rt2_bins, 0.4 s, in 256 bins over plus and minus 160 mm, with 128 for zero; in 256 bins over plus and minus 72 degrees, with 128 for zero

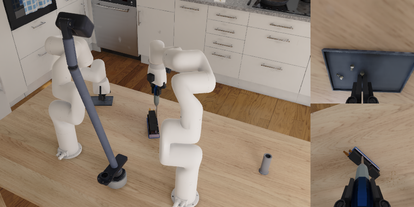R 465 22 236, 0 1 -100, -25 -97 0, 29. L 514 428 30, 15 9 -98, -51 86 0, 2. Camera -847 -647 1240, 71 37 -60, 46 -89 0

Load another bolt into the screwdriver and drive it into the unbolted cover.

0 128 128 124 128 128 128 255 127 129 142 128 128 128 255
